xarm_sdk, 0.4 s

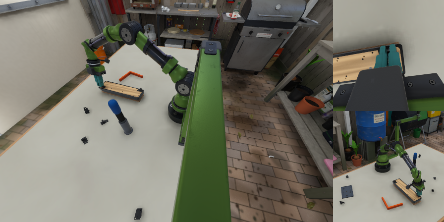R 558 -53 74, 4 24 -97, 99 -11 1, 7. Camera -3 427 540, 14 -60 -78, -97 -23 0
arm.set_servo_cartesian([557.5, -53.4, 73.8, 179.1, -14.3, 83.9])
arm.set_gripper_position(60)

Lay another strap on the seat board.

arm.set_servo_cartesian([558.5, -53.9, 66.6, 179.1, -14.2, 83.9])
arm.set_gripper_position(3)
